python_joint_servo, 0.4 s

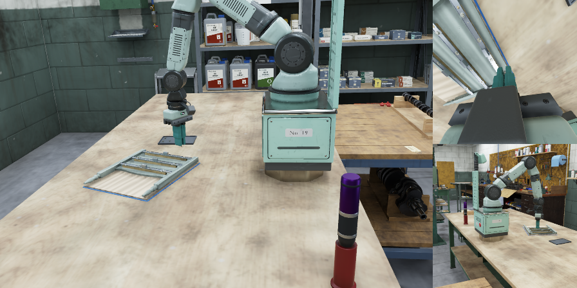R joints 9 46 2 121 -7 13 34, 394 -80 835, 0 0 -100, -58 -82 0, 6. Camera 81 1213 1284, 13 -93 -33, -99 -12 -5
arm.servo_j([0.150, 0.808, 0.031, 2.114, -0.116, 0.221, 0.601])
arm.gripper.move(0.006)

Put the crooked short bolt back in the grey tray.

arm.servo_j([0.270, 0.815, -0.003, 2.022, -0.003, 0.306, 0.849])
arm.gripper.move(0.004)
